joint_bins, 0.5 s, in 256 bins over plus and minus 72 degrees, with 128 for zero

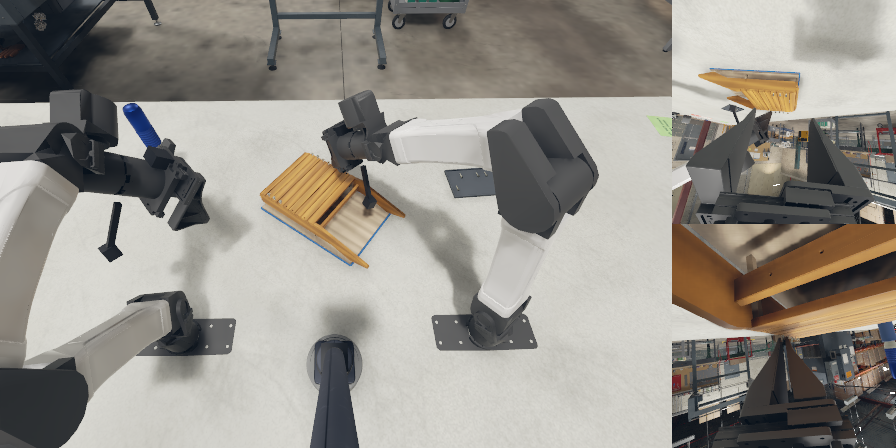R joints 37 15 110 4 89 -2, 449 -10 839, 62 47 -63, -62 79 -1, 6. L joints -5 -37 121 68 59 -47, 247 256 940, 45 -48 -75, 75 66 3, 70. Camera -90 -1 1392, 55 -1 -84, -2 -100 0

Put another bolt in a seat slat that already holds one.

128 128 128 128 128 128 71 128 128 128 128 128 128 238
